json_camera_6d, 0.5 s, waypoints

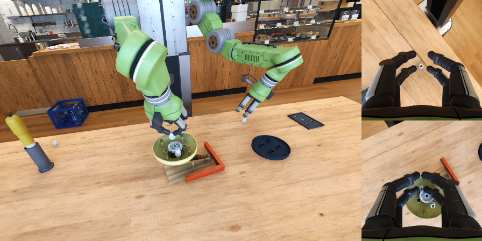R -24 19 512, 17 50 85, 97 7 -24, 1, tips 19 -10 145, 18 7 144, -18 11 145, -18 -13 145. L 275 -46 748, -33 63 70, 53 -49 69, 22, tips 18 19 147, 18 -19 146, -18 -19 146, -18 19 147. Base. Camera 437, -7 -84 -53
{"right": {"position": [-0.024, 0.019, 0.512], "rotation": [0.179, -0.866, 0.468, 0.969, 0.073, -0.236], "gripper": 0.001, "thumb": [0.019, -0.010, 0.145], "index": [0.018, 0.007, 0.144], "middle": [-0.018, 0.011, 0.145], "ring": [-0.018, -0.013, 0.145]}, "left": {"position": [0.275, -0.046, 0.748], "rotation": [-0.784, -0.597, 0.170, 0.526, -0.492, 0.694], "gripper": 0.022, "thumb": [0.018, 0.019, 0.147], "index": [0.018, -0.019, 0.146], "middle": [-0.018, -0.019, 0.146], "ring": [-0.018, 0.019, 0.147]}, "base": [0.000, 0.000, 0.000]}

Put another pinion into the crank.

{"right": {"position": [-0.026, 0.027, 0.521], "rotation": [0.183, -0.866, 0.465, 0.968, 0.077, -0.239], "gripper": 0.001, "thumb": [0.019, -0.010, 0.145], "index": [0.018, 0.008, 0.144], "middle": [-0.018, 0.007, 0.144], "ring": [-0.018, -0.008, 0.143]}, "left": {"position": [0.274, -0.046, 0.748], "rotation": [-0.783, -0.599, 0.168, 0.525, -0.491, 0.695], "gripper": 0.022, "thumb": [0.018, 0.019, 0.147], "index": [0.018, -0.019, 0.146], "middle": [-0.018, -0.019, 0.146], "ring": [-0.018, 0.019, 0.147]}, "base": [0.000, 0.000, 0.000]}
